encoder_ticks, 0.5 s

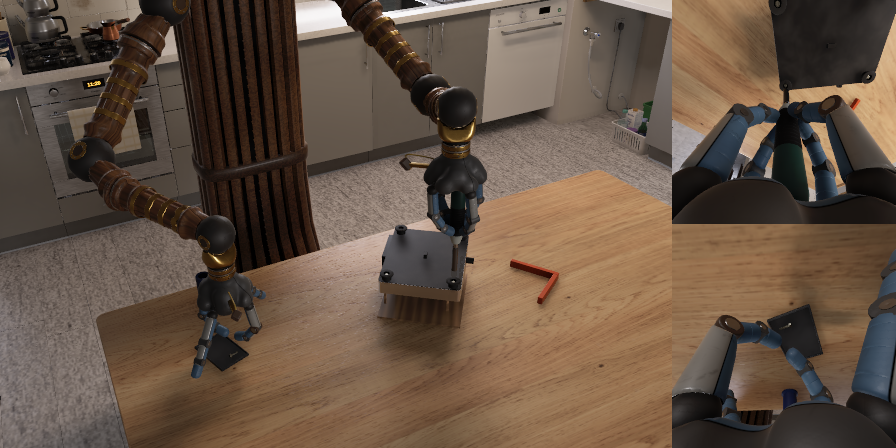R joints 61 49 -96 88 50 -84 170, 649 -332 817, -1 0 -100, -76 -65 0, 16, tips 0 -18 163, 146 0 158, 0 18 163, -146 0 158. L joints 19 53 -47 75 36 -112 28, 806 165 1051, 1 3 -100, -100 2 -1, 23, tips 0 21 177, 14 -8 176, -11 -21 177, -26 11 177. Torso joints 488. Base. Camera 1850 -609 1832, -78 36 -51, 44 90 -4
2743,2610,959,3048,2612,1091,3987,16,0,-18,163,146,0,158,0,18,163,-146,0,158,2265,2646,1516,2901,2461,775,2370,23,0,21,177,14,-8,176,-11,-21,177,-26,11,177,488,0,0,2048

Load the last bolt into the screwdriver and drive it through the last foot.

2743,2610,959,3048,2612,1091,3987,16,0,-18,163,146,0,158,0,18,163,-146,0,158,2264,2646,1517,2901,2462,774,2371,7,1,-1,164,-16,-3,154,-3,13,154,6,3,158,488,0,0,2048
